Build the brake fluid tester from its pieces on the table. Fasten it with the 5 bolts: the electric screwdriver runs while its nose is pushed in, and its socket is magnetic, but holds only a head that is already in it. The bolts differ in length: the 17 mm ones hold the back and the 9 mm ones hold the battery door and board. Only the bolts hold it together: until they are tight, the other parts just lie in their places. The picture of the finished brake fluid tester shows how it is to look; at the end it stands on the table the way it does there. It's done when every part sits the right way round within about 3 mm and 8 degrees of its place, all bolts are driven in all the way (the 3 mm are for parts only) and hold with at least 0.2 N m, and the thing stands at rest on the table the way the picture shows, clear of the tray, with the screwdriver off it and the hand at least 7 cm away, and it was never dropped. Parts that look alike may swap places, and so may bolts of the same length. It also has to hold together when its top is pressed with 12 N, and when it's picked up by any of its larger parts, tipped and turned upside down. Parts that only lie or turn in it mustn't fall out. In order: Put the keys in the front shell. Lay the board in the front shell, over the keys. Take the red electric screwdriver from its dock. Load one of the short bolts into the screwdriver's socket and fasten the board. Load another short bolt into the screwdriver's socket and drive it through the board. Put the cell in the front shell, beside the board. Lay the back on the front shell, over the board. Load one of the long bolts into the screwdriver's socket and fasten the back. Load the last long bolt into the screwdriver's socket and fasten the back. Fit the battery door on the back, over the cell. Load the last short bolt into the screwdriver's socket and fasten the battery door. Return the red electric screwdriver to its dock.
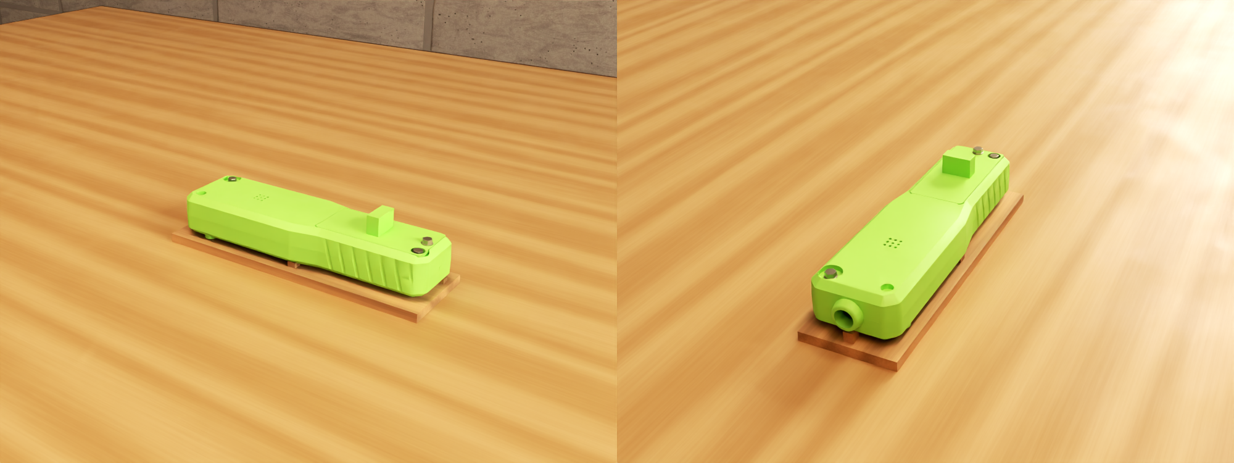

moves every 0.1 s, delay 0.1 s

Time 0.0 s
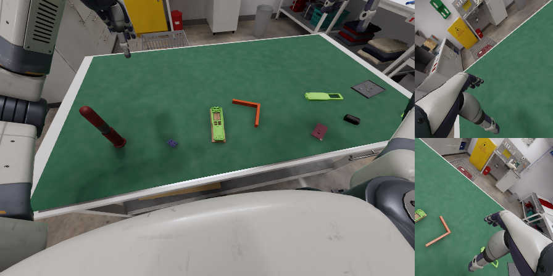C558 R581531355500600500480500598096t515488623i521606624m504606625r487607622l472604602e621550301 L442550364500600500520500402096t515512623i521394624m504394625r487393622l472396602e398554298 E489558

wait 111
R500501500e503497496 L500501500
Re505495493
Re506493491 Le497496497
Re507493490
Re508491488 Le496494496
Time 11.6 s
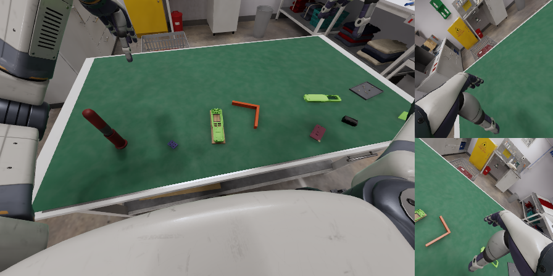C558 R581535355500600500480500598096t515488623i521606624m504606625r487607622l472604602e623552299 L442554364500600500520500402096t515512623i521394624m504394625r487393622l472396602e398557297 E489558

Re509490487
Re509487485 Le496493495
Re509485484 Le496492495
Re510482482 Le496491494
Re510480480 Le497492494
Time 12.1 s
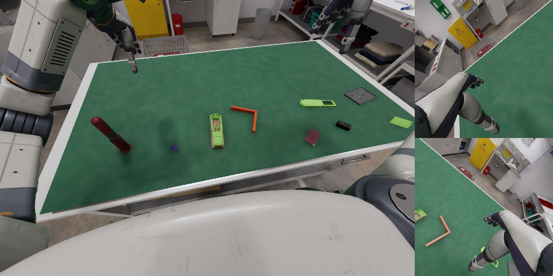C558 R581545355500600500480500598096t515488623i521606624m504606625r487607622l472604602e628554290 L442564364500600500520500402096t515512623i521394624m504394625r487393622l472396602e396563295 E489558

Re510478480 Le496491493
Re510476479 Le496490493
Re510473479 Le497491493
Re509471479 Le498491493
Re508470480 Le498490494
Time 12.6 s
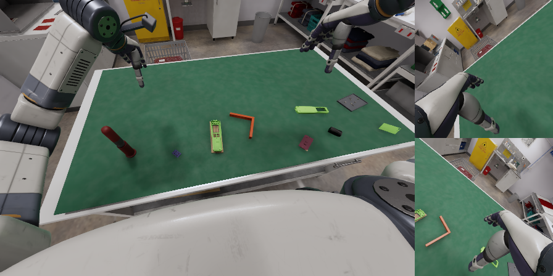C558 R581558355500600499480501598096t515488623i521606624m504606625r487607622l472604602e633554280 L442577364500600500520500402096t515512623i521394624m504394625r487393622l472396602e394571291 E489558

Re507470482 Le498490494
Re506470483 Le498491494
Re505471485 Le498491494
Re504473488 L500500500
R500499500e503476490
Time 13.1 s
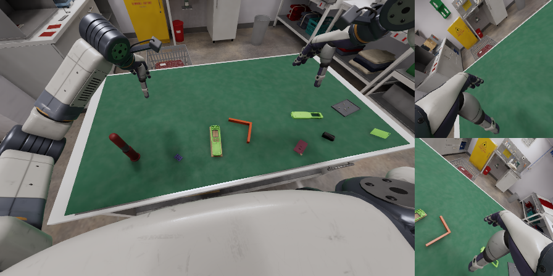C558 R581569355500600499480501598096t515488623i521606624m504606625r487607622l472604602e636550272 L442588364500600500520500402096t515512623i521394624m504394625r487393622l472396602e393577288 E489558

Re502480492
Re502484494 L500499500
Re501488496
hold
hold
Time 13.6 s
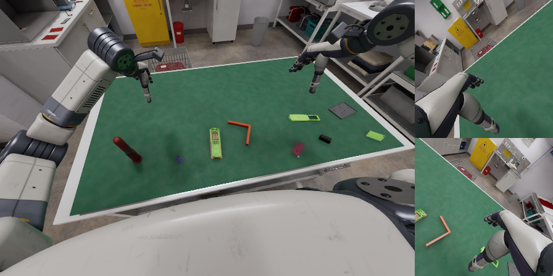C558 R581573355500600500480500598096t515488623i521606624m504606625r487607622l472604602e637547270 L442592364500600500520500402096t515512623i521394624m504394625r487393622l472396602e393579287 E489558

hold
hold
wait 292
E496499
E477493
E446484
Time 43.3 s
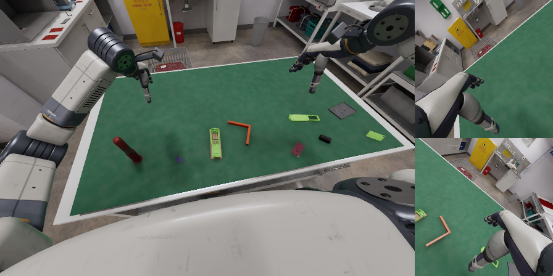C558 R580573356500600500479500598096t515488623i521606624m504606625r487607622l472604602e637547270 L441592364500600500521500402096t515512623i521394624m504394625r487393622l472396602e392579286 E488558

E412474
E386466
E376463
E384466
E408473
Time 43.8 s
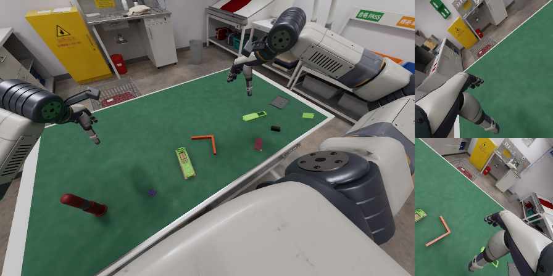C550 R522575376500600500441500581096t515488623i521606624m504606625r487607622l472604602e609550322 L392594325500600500559500419096t515512623i521394624m504394625r487393622l472396602e380581235 E464550

E444483
hold
hold
hold
hold
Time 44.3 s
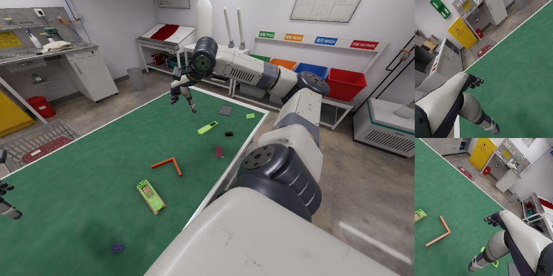C545 R474577374500600500418500557096t515488623i521606624m504606625r487607622l472604602e574551350 L367596285500600500582500443096t515512623i521394624m504394625r487393622l472396602e384583195 E445545

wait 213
E501501
E514504
E540510
E574517
E606525
E631531
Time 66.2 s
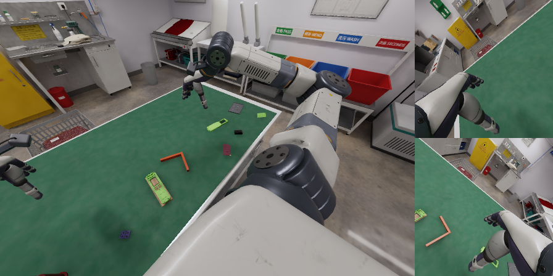C547 R501576377500600500430500572096t515488623i521606624m504606625r487607622l472604602e595551335 L380595309500600500570500428096t515512623i521394624m504394625r487393622l472396602e380582217 E456547

E645534
E647534
E634531
E610526
E575518
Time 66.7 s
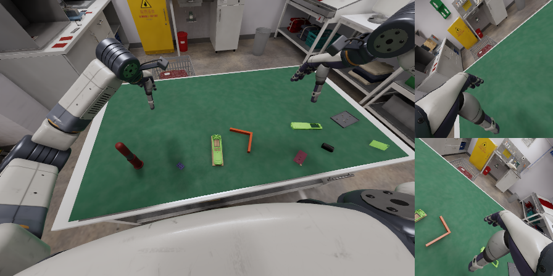C556 R592573347500600500489500599096t515488623i521606624m504606625r487607622l472604602e640548257 L454592368500600500511500401096t515512623i521394624m504394625r487393622l472396602e398579296 E494556

hold
hold
hold
hold
hold
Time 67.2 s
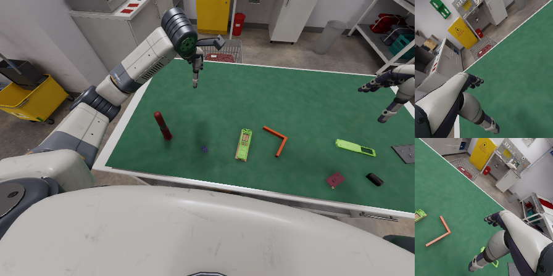C560 R618572321500600500515500599096t515488623i521606624m504606625r487607622l472604602e641547221 L491591377500600500485500401096t515512623i521394624m504394625r487393622l472396602e418578321 E509560

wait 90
Li499500500m500513500r500505501
Li496500500m500539491r500528499l501515506
Li495500500m501555468r501559478l505546502
Li496500500m502544454r502557452l507562477
Lm502520462r503531449l505544453
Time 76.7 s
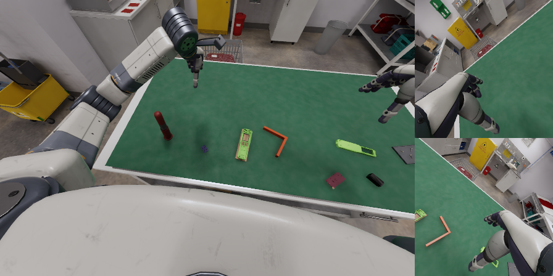C560 R618572321500600500515500599096t515488623i521606624m504606625r487607622l472604602e641546221 L491591377500600500485500401074t515512623i516395624m505451594r489453597l476445602e418578321 E509560

Lm501505481l502515461
Lr500500490l500500480
hold
Lr500500499l501500498
Ll501500499
hold
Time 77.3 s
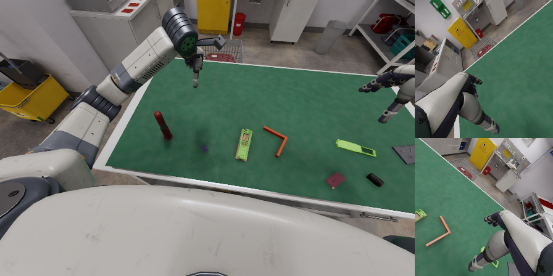C560 R618572321500600500515500599096t515488623i521606624m504606625r487607622l472604602e641546221 L491591377500600500485500401072t515512623i516395624m506456575r490460566l479461560e418578321 E509560

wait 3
Lt500496501i499508501
R496503502500498499500e500501503 L501504496500502500500t500488501i499517499
R490506504499495499500 L501511491500504500500t500487501i500515496
R481513506499490498500 L502522483500508500500t500489498i500514486
R473518508499485497500 L504531475500512500500t500490493i501512485
R467524508499483497500e500519518 L505536470500514500500t500488485i501511489
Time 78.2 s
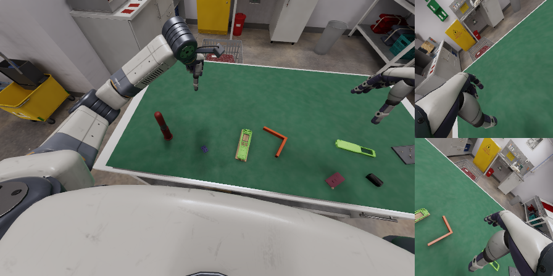C560 R613577322502600499505501600096t515488623i521606624m504606625r487607622l472604602e642552226 L491598372500600500477500403044t515496623i515418615m506456575r490460566l479461560e414583318 E509560

R464528506499482498500 L504537468500515500500t501490485i501503496
R466532501501483500500 L504536468500516500500t501489490i501503499
R469536496501485501500 L505537468500516500500t499497501i501505499m500500499r500500499l500500499
R478536489501489502500 L505537468499515500500t500492501i502512496m500500497r500500497l500500497
R487534485500493503500 L505538468499515499500t501485496i503517494m500500497l501500497
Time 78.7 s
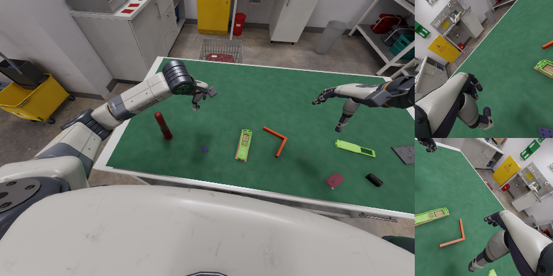C560 R596593323504600500476501597096t515488623i521606624m504606625r487607622l472604602e641557228 L494617355500600501451500413025t516482610i517429607m506456574r490460566l478461559e406593308 E509560

R494529484500497504500 L505539467500516499500t501483493i502514494m500500497r500500497l501499497
R498519488500499503500 L505537468500515500500t501490494i501506498m500500497r500500497l501499497
R500510493 L505537468500515500500t500510501i497485506m500500502r500500502l500500502e489509485
L506538467500515500500i497484506m500501503r500499504l500500502
L506540468500515500500l500500502
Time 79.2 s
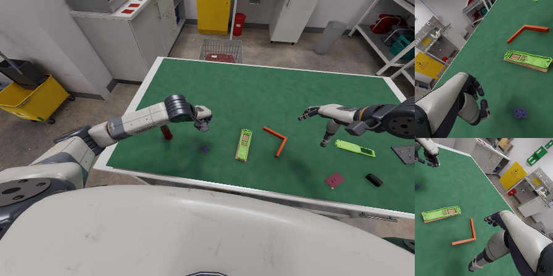C560 R594603318500600500471500596096t515488623i521606624m504606625r487607622l472604602e642550222 L497635340500600500431500427005t517468604i519439604m506457570r490460562l479460556e401598300 E509560

L506538470499515500500m500500502r500500502l500500502
L503535476499512500500
L502531482500508499500m500499501
R500500500 L501523490500504499500
L500515496500502500500
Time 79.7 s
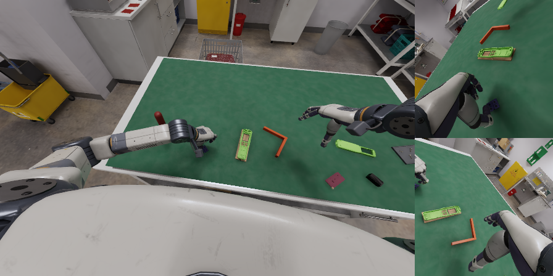C560 R594603317500600500472500596096t515488623i521606624m504606625r487607622l472604602e641550222 L499654326500600500417500445021t517478607i517428607m506457574r490460566l478461560e398602293 E509560

hold
L500502500
hold
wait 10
L499503500
L498507501
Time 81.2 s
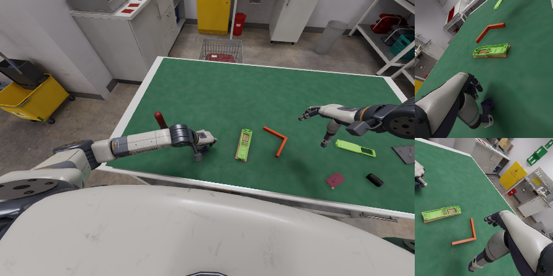C560 R594603317500600500472500596096t515488623i521606624m504606625r487607622l472604602e641550222 L499657325500600500416500446022t517478607i517428607m506456574r490460566l478461560e398603292 E509560

L498513501
L498516501
L499515500
L500511500
L500507499
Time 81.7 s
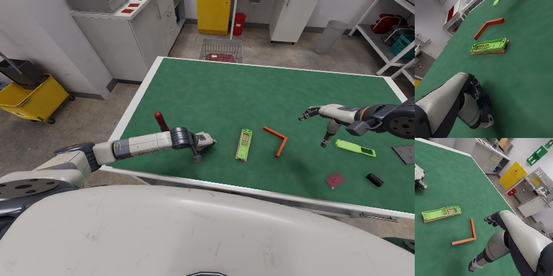C560 R594603317500600500472500596096t515488623i521606624m504606625r487607622l472604602e641550222 L498664326500600500416500446022t517478607i517428607m506456574r490460566l478461560e399605290 E509560

L500504500
L500502500
L500501500
Lt500497500i500503500
Li500502500m500500499r500500499
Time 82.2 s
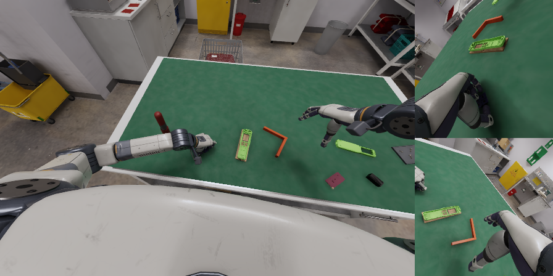C560 R594603317500600500472500596096t515488623i521606624m504606625r487607622l472604602e641550222 L498666326500600500416500446021t517478607i517428607m506456574r490460566l478461560e399605289 E509560

Lt500495499i500504499m500500497r500500497l501500498
Lt501495498i501505498
Lt500497499i500503499m500500497r500500497l501500497
Lt500497500i500503500m500500497r500500497
Lt500497500i500502500m500500497r500500497l501500498
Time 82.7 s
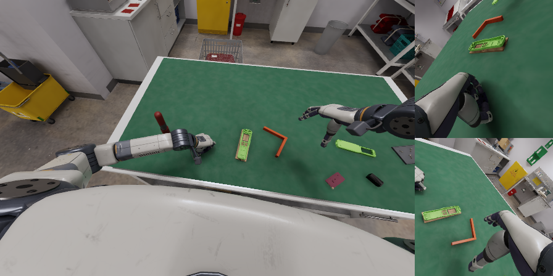C560 R594603317500600500472500596096t515488623i521606624m504606625r487607622l472604602e641550222 L498666326500600500416500446012t517472605i518434606m506456570r490460562l479460557e399605290 E509560

Li500503500m500500497r500500497l500500498
Lt501496499i501504499m500500497r500500497l500500498
Lm500500497l500500498
Lt501495499i501505499m500500497r500499497l500499498
Lm500500497l500499498
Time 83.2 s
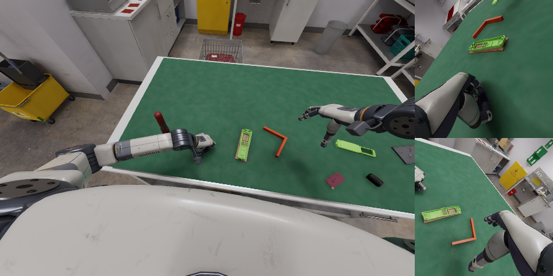C560 R594603317500600500472500596096t515488623i521606624m504606625r487607622l472604602e641550222 L498666326500600500416500446011t517471606i518434607m506456565r490460558l479460553e399605290 E509560

Lm500499498l500499498
Lr500499499
Lm500499499l500499499
Lr500498499
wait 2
Lr499499500
hold
L500500499
L500497499
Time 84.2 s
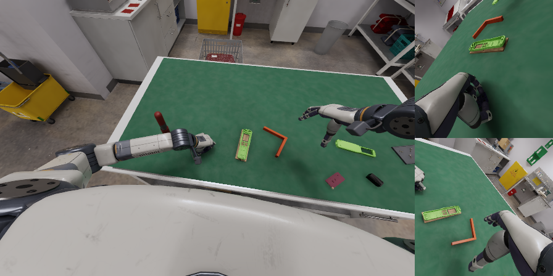C560 R594603317500600500472500596096t515488623i521606624m504606625r487607622l472604602e641550222 L498665326500600500416500446011t517471606i518435607m506455563r490457556l478458551e399605290 E509560

L500492500t500494498
L500486501i500505498
L500482501
L500481501
L500485501
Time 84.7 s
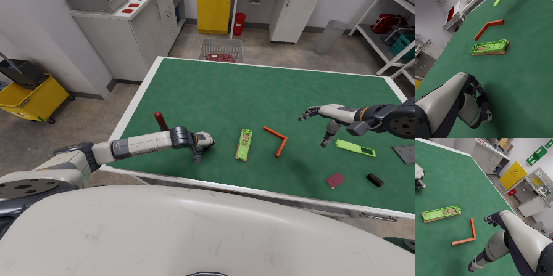C560 R594603317500600500472500596096t515488623i521606624m504606625r487607622l472604602e641550222 L498659326500600500416500446011t517471607i517435607m506455562r490457556l478458551e398603291 E509560

L500490500t501494497
L500495500
hold
hold
hold
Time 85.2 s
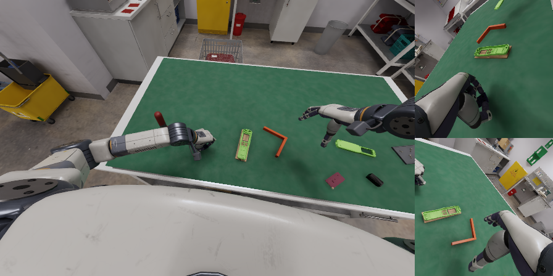C560 R594603317500600500472500596096t515488623i521606624m504606625r487607622l472604602e641550222 L498656326500600500416500446011t518471607i517435607m506455563r490457556l478458551e397603292 E509560

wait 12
Lt500494498
hold
hold
Lt500494497
hold
hold
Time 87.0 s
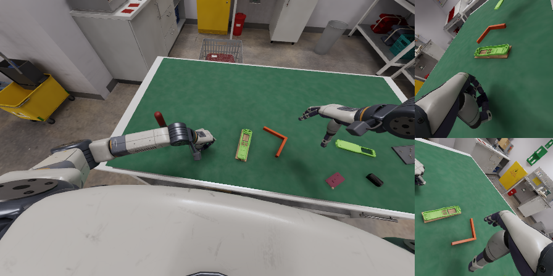C560 R594603317500600500472500596096t515488623i521606624m504606625r487607622l472604602e641550222 L498656326500600500416500446011t517471607i517435607m506455562r490457556l478458551e397603292 E509560

Li501506498
hold
hold
hold
hold
hold
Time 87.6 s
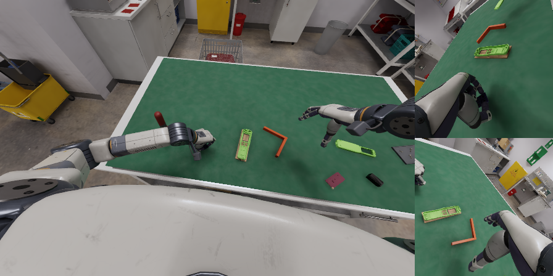C560 R594603317500600500472500596096t515488623i521606624m504606625r487607622l472604602e641550222 L498656326500600500416500446011t517471607i517435608m506455562r490457556l478458551e397603292 E509560

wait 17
L503500501500498500500e502499502
L509499502500496500500
L519499503500494500500
L530499504500490500500
L539499506499487500500
L542498506499486499500i501506497
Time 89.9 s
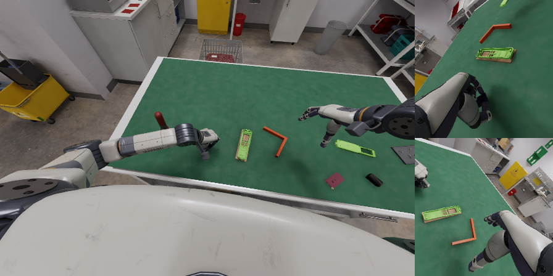C560 R594603317500600500472500596096t515488623i521606624m504606625r487607622l472604602e642550222 L507656327500600500423500437011t517471607i517435608m506455562r490457556l478458551e410610294 E509560

L543497506500485500500
L545496506500484500500
L546496506500484500500t500494498e555513505
L546496506500485499500
L545496507500485499500
